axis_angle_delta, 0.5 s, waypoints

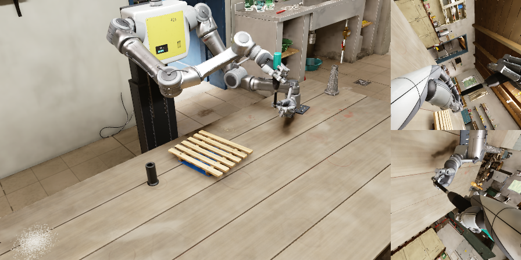R 750 132 325, 92 -23 -31, 6 88 -47, 0, tips 25 80 121, 25 85 105, 6 49 81, -12 47 78. L 694 164 175, -19 -94 28, -98 20 3, 0, tips 19 -45 122, 20 -57 123, 7 -49 68, -11 -46 61. Base. Camera 1603 -912 876, -71 50 -50, 61 79 -7

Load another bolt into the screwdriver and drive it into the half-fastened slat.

right position: -0.5 0.3 0.0; rotation: 0.39 0.91 0.16 0.3; thumb: 0.4 1.6 -1.2; index: 0.0 -0.7 -0.2; middle: 0.0 0.0 -0.4; ring: 0.0 0.0 -0.4
left position: 0.0 0.0 0.1; rotation: -0.40 -0.78 0.47 0.2; gripper: 0.1; thumb: -0.1 -0.6 -0.2; index: 0.2 1.1 -0.7; middle: 0.0 0.0 0.0; ring: 0.0 0.0 0.0
base: 0.0 0.0 0.0
